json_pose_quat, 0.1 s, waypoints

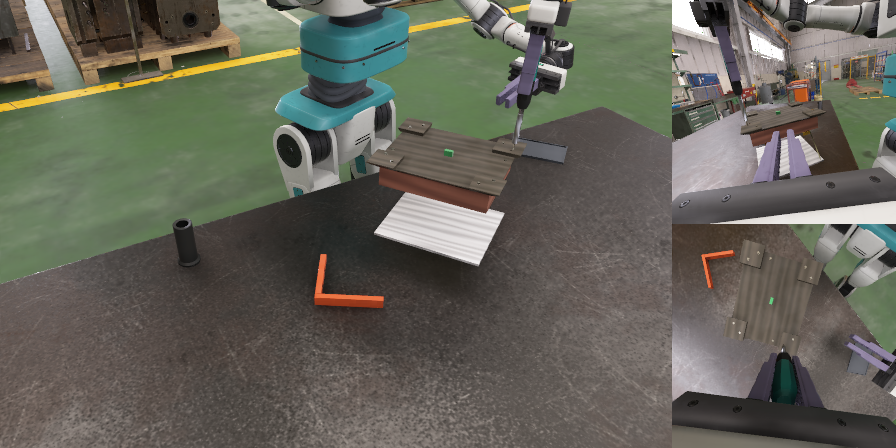R 562 -84 340, -4 -2 -100, -39 92 0, 27. L 448 70 220, -1 -99 -14, -100 1 0, 13. Base. Camera 1045 -1125 802, -56 58 -59, 72 69 0
{"right": {"position": [0.562, -0.084, 0.340], "rotation": [0.020, 0.201, -0.979, 0.004], "gripper": 0.027}, "left": {"position": [0.448, 0.070, 0.220], "rotation": [0.466, 0.532, -0.534, 0.463], "gripper": 0.013}, "base": [0.000, 0.000, 0.000]}

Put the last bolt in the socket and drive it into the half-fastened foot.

{"right": {"position": [0.559, -0.085, 0.342], "rotation": [0.021, 0.198, -0.980, 0.003], "gripper": 0.000}, "left": {"rotation": [0.467, 0.532, -0.534, 0.462]}}
